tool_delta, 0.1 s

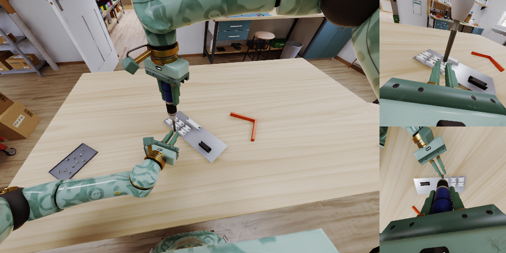R -59 269 328, 0 100 0, -82 0 57, 33. L -64 446 318, 35 20 91, 93 0 -36, 13. Base. Camera 517, 0 78 63, 100 0 0

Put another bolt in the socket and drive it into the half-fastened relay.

R499500494500500500490 L500500500 B500500500
